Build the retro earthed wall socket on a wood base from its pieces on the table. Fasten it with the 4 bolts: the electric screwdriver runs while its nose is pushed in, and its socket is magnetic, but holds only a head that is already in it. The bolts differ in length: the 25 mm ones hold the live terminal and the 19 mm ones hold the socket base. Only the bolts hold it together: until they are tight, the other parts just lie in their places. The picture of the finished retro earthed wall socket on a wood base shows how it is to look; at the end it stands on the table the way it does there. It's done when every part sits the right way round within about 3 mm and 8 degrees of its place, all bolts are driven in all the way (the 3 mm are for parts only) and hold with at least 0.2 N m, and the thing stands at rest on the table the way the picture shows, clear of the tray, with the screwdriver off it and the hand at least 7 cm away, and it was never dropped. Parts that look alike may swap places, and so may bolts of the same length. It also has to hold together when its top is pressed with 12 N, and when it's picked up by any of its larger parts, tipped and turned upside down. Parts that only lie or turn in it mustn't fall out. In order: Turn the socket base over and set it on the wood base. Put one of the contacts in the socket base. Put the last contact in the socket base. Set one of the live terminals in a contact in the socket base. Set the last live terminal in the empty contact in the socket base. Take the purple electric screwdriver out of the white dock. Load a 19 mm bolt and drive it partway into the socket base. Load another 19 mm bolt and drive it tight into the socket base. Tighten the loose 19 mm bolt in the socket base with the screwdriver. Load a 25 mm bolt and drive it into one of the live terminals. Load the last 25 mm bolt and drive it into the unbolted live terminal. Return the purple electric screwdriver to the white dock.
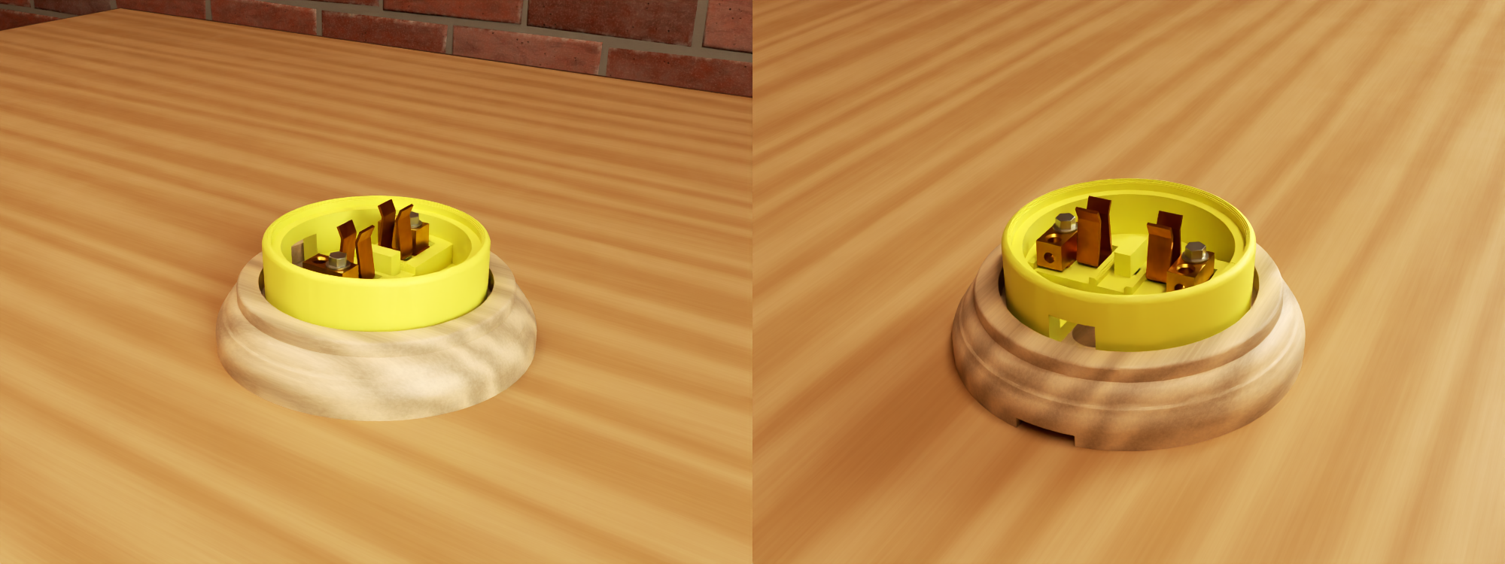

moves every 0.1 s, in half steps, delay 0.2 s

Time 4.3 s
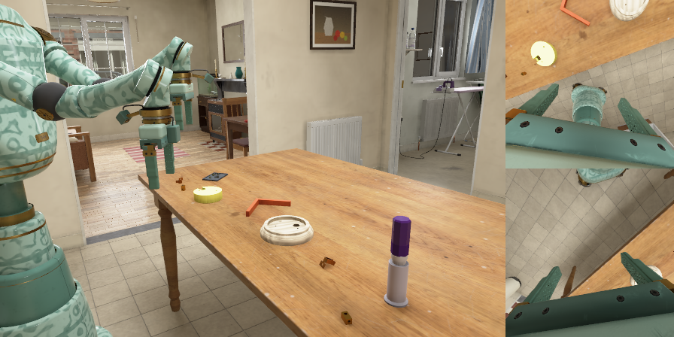C515 R448558451499600501507499600110e380513476 L446539536499600500495500400110e382513553

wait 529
B501499501
B503498504
R500500500 L500500500 B505496508
L500500500 B508493512
B511491516
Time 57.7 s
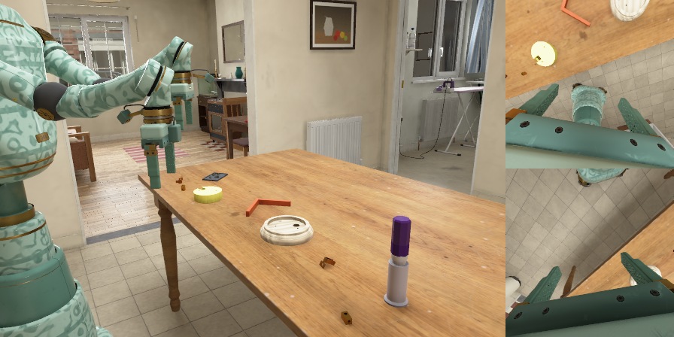C515 R449558452499600501506499600110e382513476 L446539537499600500496500400110e383513553

B513489519
B516487523
B518485526
B520484529
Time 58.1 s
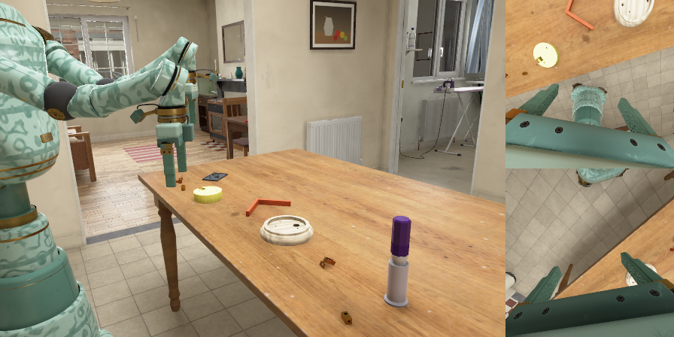C515 R458558455499600501501499600110e389513475 L450539539499600500502500400110e386513553

B522483532
B524481534
B525480535
B526479537
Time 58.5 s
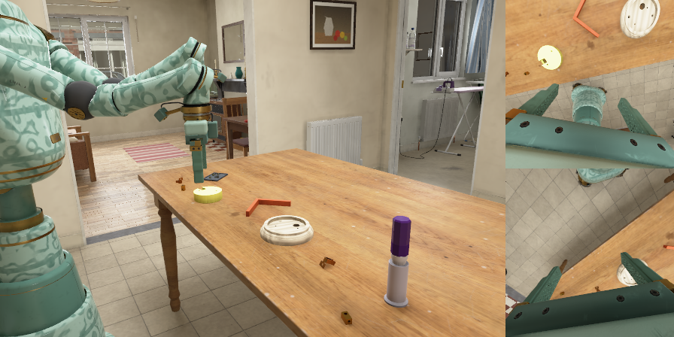C515 R472558462499600501492499600110e402513475 L457539545499600500511500401110e391513552

B527479539
B527479540
B527478540
B528478539
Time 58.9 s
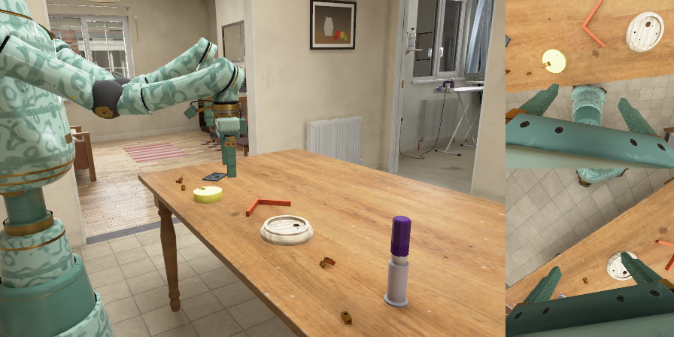C515 R489558471499600501481499598110e417513477 L464539552499600499522500402110e398513552

B528478539
B527479538
B525480537
B524481535
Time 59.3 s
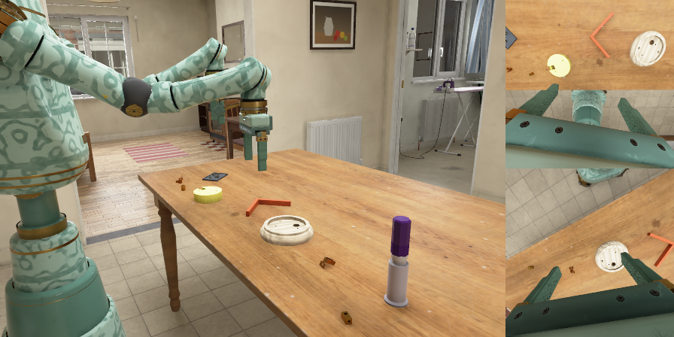C515 R504558483499600500470499595110e432513480 L471539560499600499533500406110e405513553

B523481533
B522482531
B520484528
B517486525
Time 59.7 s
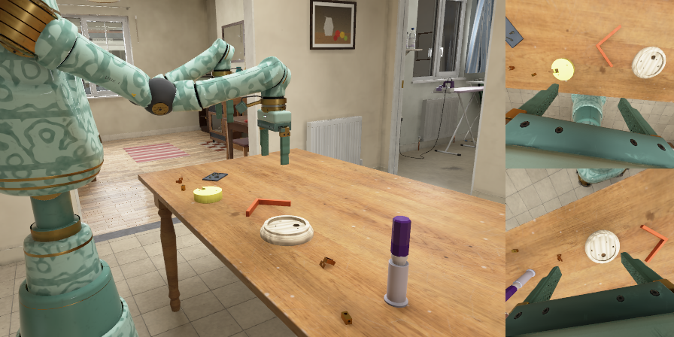C515 R517558494499600500461499592110e445513484 L476539568499600499542500409110e411513554

B515488522
B513490519
B510492515
B507494511
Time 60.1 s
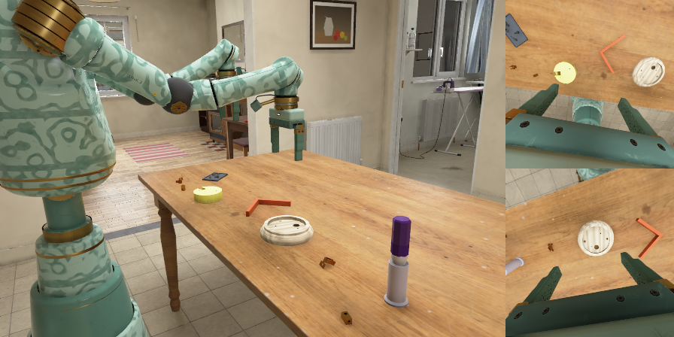C515 R523558502499600500455499589110e452513487 L478539573499600499547500412110e414513555

B505496507
hold
hold
hold
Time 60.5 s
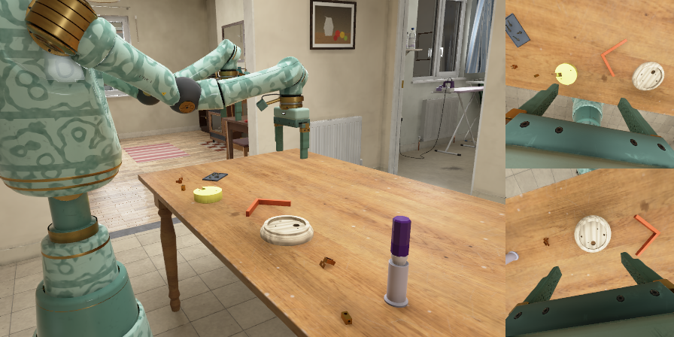C515 R527558505499600500453499588110e456513489 L479539576499600499550500413110e416513556

hold
hold
hold
hold
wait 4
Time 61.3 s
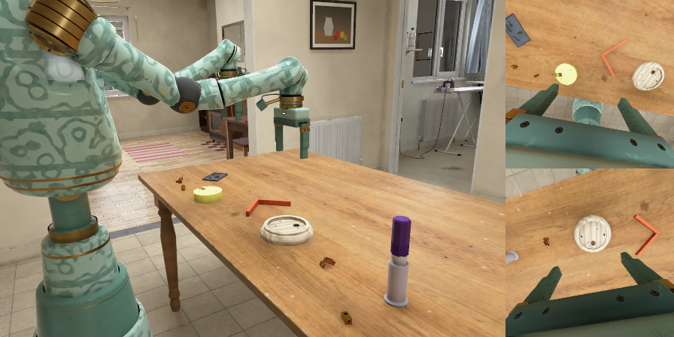C515 R527558505499600500453499588110e456513489 L479539575499600499550500413110e416513556

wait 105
L501492504502498498500
L507476515507494493500
L514456530516488487500e499492525
L521434543522484479500e498488541
L526414548527480470500e496486552
L526396548529480464500e495482558
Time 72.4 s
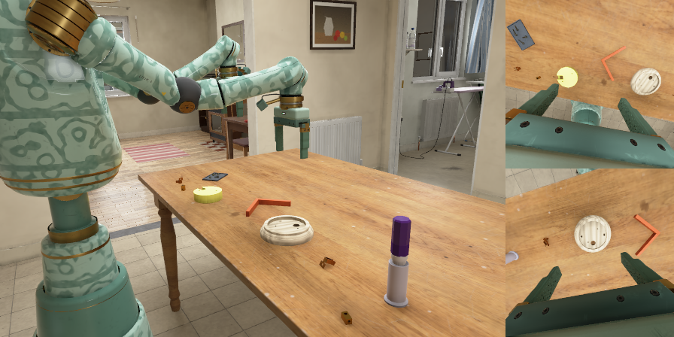C515 R527558505499600500453499588110e456513489 L481533580505600507555503416110e416511560

L524384540533480459500e491476567
L520382529536482456500e486470574
L513388514536488454500e479464580
L504404497532494457500e474462585
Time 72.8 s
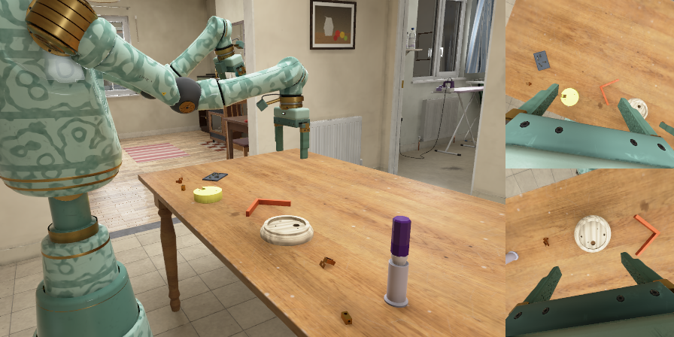C515 R527558505499600500453499588110e456513489 L487512588528591531568504426110e414506574

L495428483529500460500e468458586
L485460476524504467500e460456585
L472492473517508474500e453452583
L458526476511510484500e446452578
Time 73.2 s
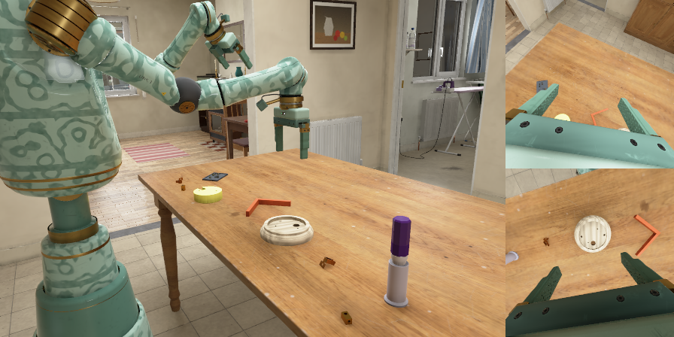C515 R526558505499600500453499588110e456513489 L487494587551568552571500429110e408498591

L446554482505510493500e441454571
L433572493500506500500e439456563
L422586499495504507500e438460557
L415588505490502512500e440466549
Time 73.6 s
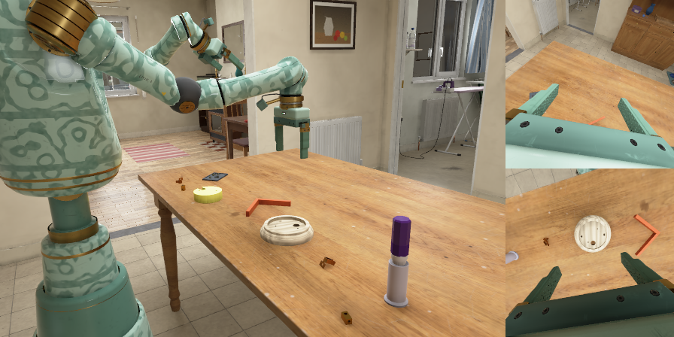C515 R527558505499600500453499588110e456513489 L478501583561558553566498425110e396489606

L416582508489498514500e445470540
L420570510489496514500e451474530
L430556508488496513500e460480522
L446542505490496510500e469486516
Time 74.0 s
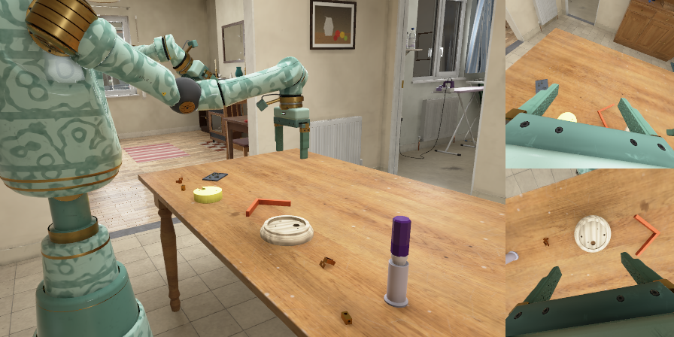C515 R527558505499600500453499588110e456513489 L461519584557565549566499425110e384482614

L466526503493496507500
L484510501
hold
hold
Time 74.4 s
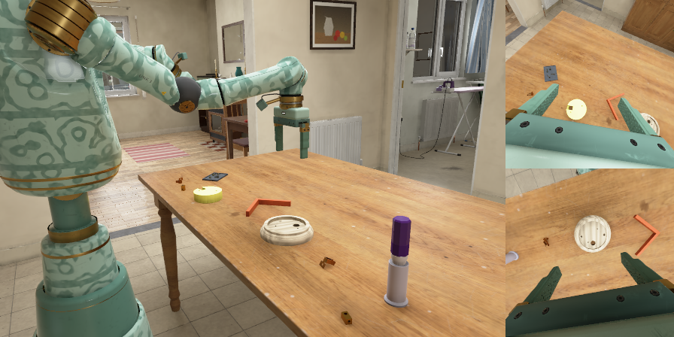C515 R526558505499600500453499588110e456513489 L451526585552571547568498427110e379481617

hold
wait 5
R501500496498496498500
R504500487493490497500
R508500478489484494500
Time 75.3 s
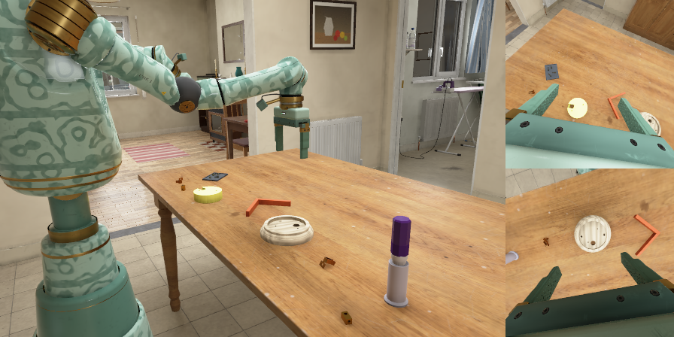C515 R527558505499600500452499588110e456513489 L451527585552572547568498427110e379481617

R510498469482476493500
R513496463476468493500
R515494454470462492500
R518490447466456492500e498520488
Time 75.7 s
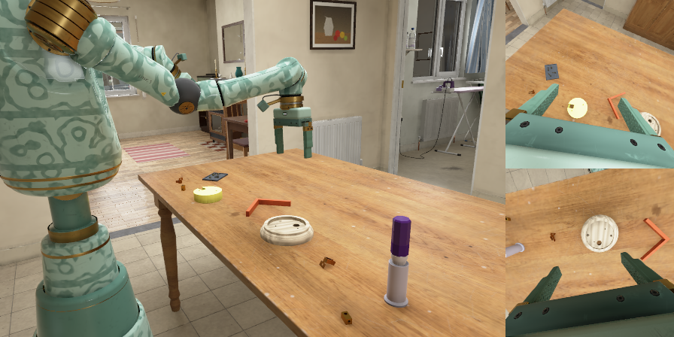C515 R528558500504599490441510580110e456514489 L451527585552572547568498427110e379481617

R521484443458448494500
R525478440451442498500
R525472440443438501500e495522483
R523462440436436507500
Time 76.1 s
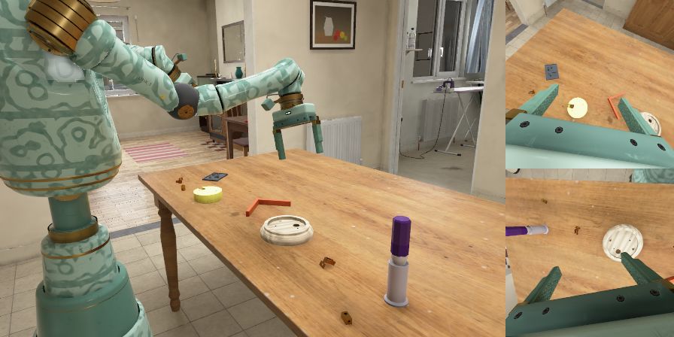C515 R533555490516593468419531550110e455518486 L451527585552572547568498427110e380481617

R522452445429434512500e491528477
R521442451422434518500
R517434462415434523500e487530476
R511426475405438527500e486530472
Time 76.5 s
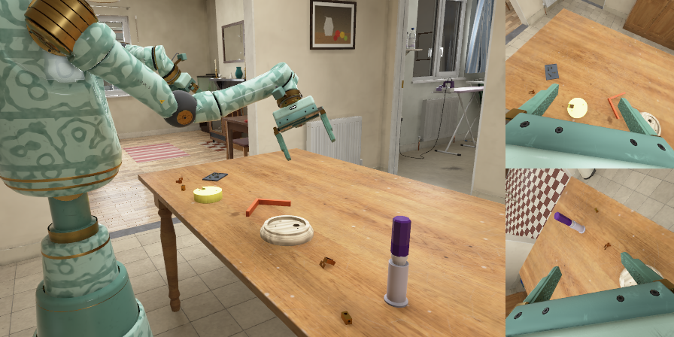C515 R538547478533572439407535490110e453524482 L451527585552572547568498427110e380481617

R506422489398444532500e486532470
R499416504391450536500e484530473
R492408522385458537500e482530471
R482396540376470533500e485530466
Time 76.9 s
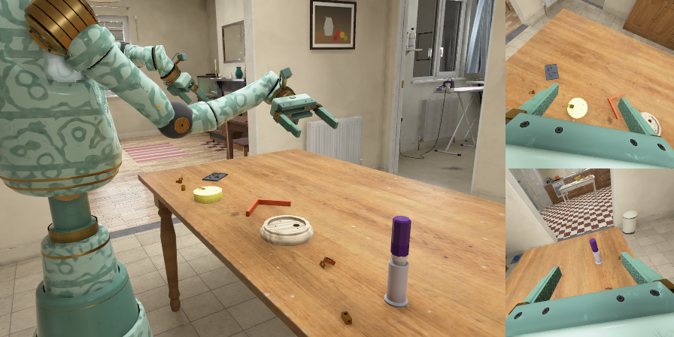C515 R540532474553532422420490441110e450530477 L451527585552572547568498427110e379481617

R467378560364482523500e490530459
R442342587348498504500e498526447
R405306617341512470500e514516436
R366300635356520433500
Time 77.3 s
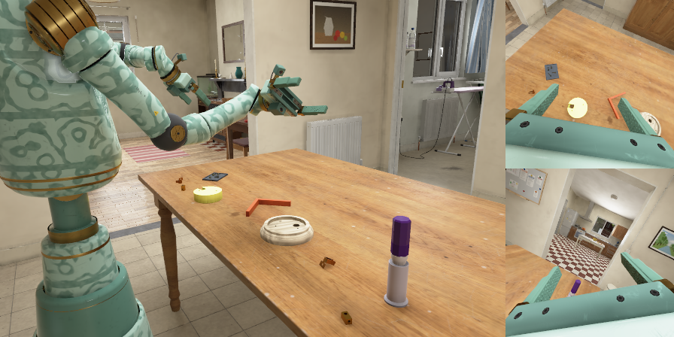C515 R534509484567473431439427469110e448536469 L451527585552572547568498427110e380481617

R336328639379518406500
R322380631397512394500
R322436619407506392500
R335492604414504397500e568456423
